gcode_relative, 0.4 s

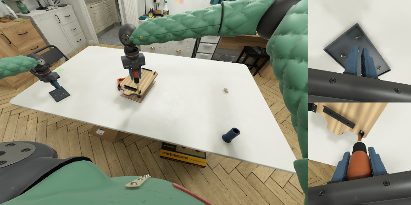R 615 250 219, -1 -3 -100, 55 -84 1, 35. L 575 881 40, 0 0 -100, 26 -97 0, 9. Camera 136 28 605, 63 15 -76, 24 -97 0

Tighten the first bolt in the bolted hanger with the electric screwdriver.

T1 G91 G1 X0.9 Y0.2 Z8.6 A0.0 B0.0 C-1.4 S0.0
T2 G91 G1 X0.2 Y0.1 Z-0.3 A0.0 B0.0 C0.0 S9.3
